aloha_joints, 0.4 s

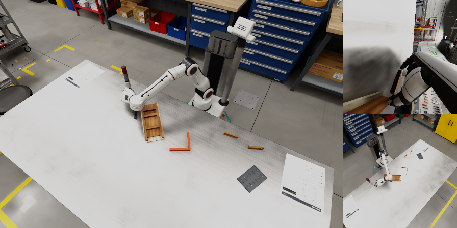R joints 26 24 87 -91 103 16, 426 -425 777, -76 -17 -63, 22 -98 0, 78, tips 21 -1 177, 22 134 178, 9 62 105, -14 58 92, -30 54 83. Torso joints 179. Base. Camera 1155 350 1847, -53 -32 -78, -52 86 0
[0.457, 0.424, 1.524, -1.596, 1.794, 0.285, 0.57, 0.021, -0.001, 0.177, 0.022, 0.134, 0.178, 0.009, 0.062, 0.105, -0.014, 0.058, 0.092, -0.030, 0.054, 0.083, 0.179, 0.000, 0.000, 0.000]

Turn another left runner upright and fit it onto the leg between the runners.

[0.457, 0.420, 1.522, -1.597, 1.798, 0.278, 0.58, 0.021, -0.002, 0.177, 0.022, 0.134, 0.178, 0.009, 0.062, 0.105, -0.014, 0.057, 0.093, -0.030, 0.055, 0.085, 0.179, 0.000, 0.000, 0.000]
